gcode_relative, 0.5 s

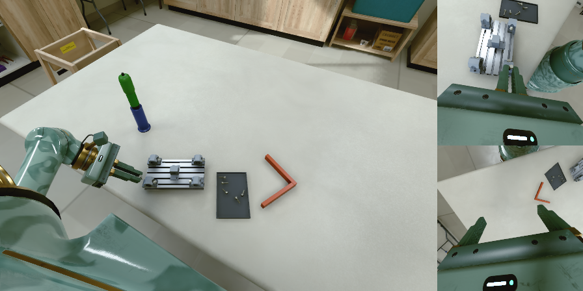R 369 -183 468, 1 0 -100, 0 100 0, 110. L 277 389 74, 36 -63 -69, -90 -44 -6, 8. Base. Camera 131 38 605, 53 31 -79, 50 -87 0

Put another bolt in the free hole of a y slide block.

T2 G91 G1 X-3.6 Y3.6 Z-19.5 A-3.6 B0.6 C2.8 S0.2
